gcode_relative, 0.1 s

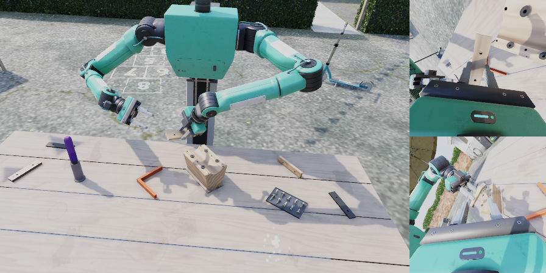R 452 -187 1018, 38 90 -18, 57 -39 -72, 46. L 473 -39 981, -24 -51 -83, 73 47 -50, 29. Base. Camera 1412 96 1659, -81 -4 -59, -7 100 4

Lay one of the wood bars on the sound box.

T1 G91 G1 X-8.6 Y-13.1 Z-1.7 A-8.3 B-0.1 C1.3 S45.6
T2 G91 G1 X-9.0 Y8.3 Z-13.1 A6.3 B-3.1 C0.0 S0.0
